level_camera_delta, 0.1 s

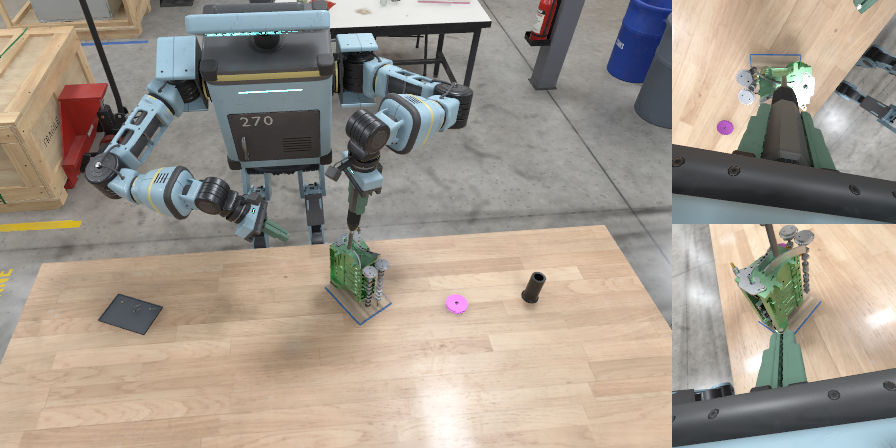R -139 951 875, 79 62 -6, -8 0 -100, 2. L 45 818 854, -9 100 0, -42 -4 91, 31. Base. Camera 1191, 0 72 69, 100 0 0

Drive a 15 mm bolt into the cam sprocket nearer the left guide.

R507493500500500500498 L464482505502500524469 B500500500
